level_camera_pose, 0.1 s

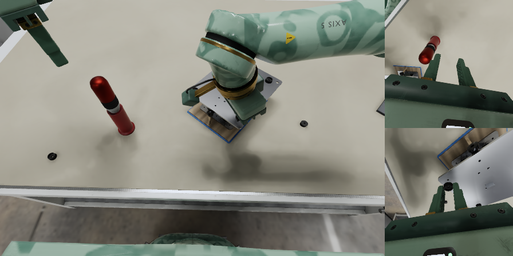R 114 342 241, 31 94 15, -41 0 91, 19. L -255 213 289, 0 100 0, -63 0 78, 36. Base. Camera 450, 0 86 51, 100 0 0
R529586310531594515459500591019 L436553322500600500437500578036 B500500500

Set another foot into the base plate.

R528588310531594515459499591014
